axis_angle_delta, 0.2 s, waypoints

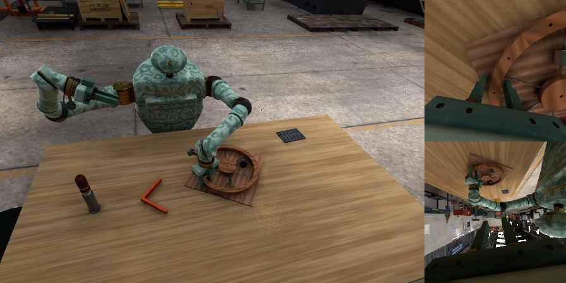R 476 -240 1154, 7 91 -41, -99 0 -16, 28. L 643 84 794, 0 2 -100, -43 90 2, 37. Base. Camera 1281 -108 1631, -71 23 -66, 26 96 6

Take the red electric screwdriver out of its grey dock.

right position: 0.0 0.0 0.0; rotation: -0.78 0.14 -0.61 0.1
left position: -0.1 0.0 0.4; rotation: -0.55 0.41 0.73 0.3
base: 0.0 0.0 0.0
